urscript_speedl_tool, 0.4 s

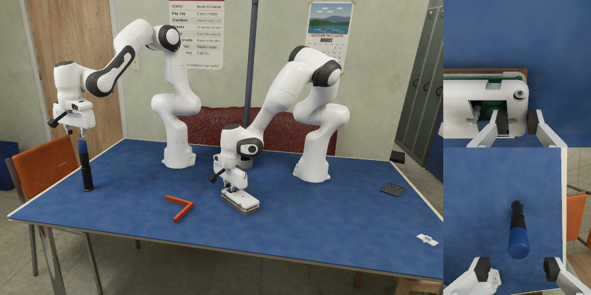R -600 401 1166, -1 100 1, -91 -1 41, 60. L 50 635 1154, 0 100 1, -59 -1 81, 21. Camera 681, 1 36 93, 100 -2 0

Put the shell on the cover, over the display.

speedl(in_tool([0.000, 0.000, 0.000, 0.00, 0.00, 0.00]), a=5) # right
rq_move(62) # right
speedl(in_tool([0.000, -0.001, 0.006, 0.00, 0.00, 0.00]), a=5) # left
rq_move(202) # left
